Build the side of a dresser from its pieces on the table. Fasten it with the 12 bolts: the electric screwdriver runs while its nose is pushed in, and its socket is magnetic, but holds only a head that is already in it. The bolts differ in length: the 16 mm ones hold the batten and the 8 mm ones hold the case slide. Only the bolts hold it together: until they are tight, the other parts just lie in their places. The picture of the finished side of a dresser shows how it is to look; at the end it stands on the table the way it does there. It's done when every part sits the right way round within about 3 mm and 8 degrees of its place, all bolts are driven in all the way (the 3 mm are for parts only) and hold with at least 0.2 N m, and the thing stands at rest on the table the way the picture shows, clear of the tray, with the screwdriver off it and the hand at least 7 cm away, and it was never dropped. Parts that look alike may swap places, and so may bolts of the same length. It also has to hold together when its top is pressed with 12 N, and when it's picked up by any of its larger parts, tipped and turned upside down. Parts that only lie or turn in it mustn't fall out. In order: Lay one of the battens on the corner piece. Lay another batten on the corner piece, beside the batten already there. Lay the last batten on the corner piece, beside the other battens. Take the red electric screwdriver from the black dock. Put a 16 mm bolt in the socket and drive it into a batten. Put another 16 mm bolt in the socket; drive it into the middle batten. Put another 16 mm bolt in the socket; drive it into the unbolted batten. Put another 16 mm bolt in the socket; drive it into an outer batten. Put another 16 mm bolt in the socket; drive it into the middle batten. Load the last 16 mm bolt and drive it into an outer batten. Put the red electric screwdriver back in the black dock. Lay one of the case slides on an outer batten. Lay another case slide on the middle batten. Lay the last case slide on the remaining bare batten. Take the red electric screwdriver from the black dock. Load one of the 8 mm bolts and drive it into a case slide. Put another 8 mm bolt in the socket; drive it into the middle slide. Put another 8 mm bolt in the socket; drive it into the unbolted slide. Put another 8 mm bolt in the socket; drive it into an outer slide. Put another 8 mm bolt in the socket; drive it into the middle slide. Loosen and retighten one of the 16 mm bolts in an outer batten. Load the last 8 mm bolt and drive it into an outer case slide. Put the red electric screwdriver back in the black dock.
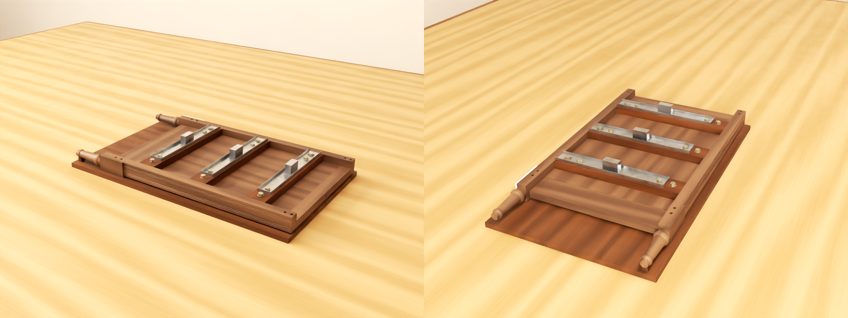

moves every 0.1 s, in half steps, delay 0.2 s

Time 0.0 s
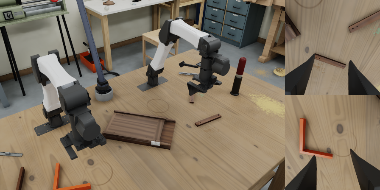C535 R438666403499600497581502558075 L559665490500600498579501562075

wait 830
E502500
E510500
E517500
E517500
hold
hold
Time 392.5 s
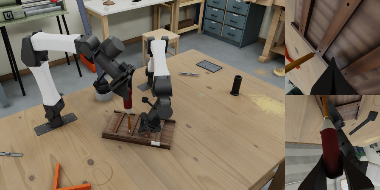C535 R482640446568571481527501596035 L490688447448581474583556508000

hold
hold
hold
hold
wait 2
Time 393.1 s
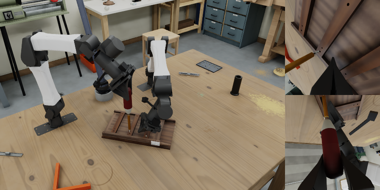C535 R482640446568571481527501596035 L490688447448581474583556508000

hold
hold
hold
hold
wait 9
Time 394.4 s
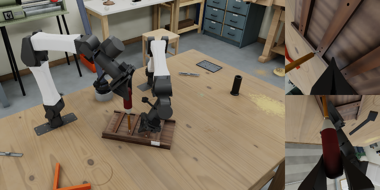C535 R482640446568571481527501596035 L490688447448581474583556508000

hold
hold
hold
hold
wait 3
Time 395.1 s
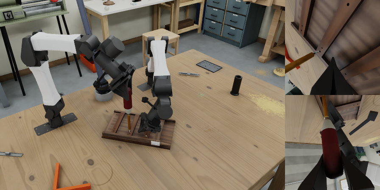C535 R482640446568571481527501596035 L490688447448581474583556508000

hold
hold
hold
hold
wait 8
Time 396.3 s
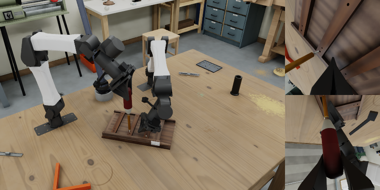C535 R482640446568571481527501596035 L490688447448581474583556508000

hold
hold
hold
hold
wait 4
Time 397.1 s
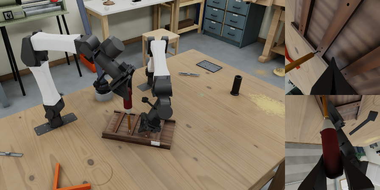C535 R482640446568571481527501596035 L490688447448581474583556508000

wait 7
R515486493
R515488487
R514488488
R514488491
R515490496
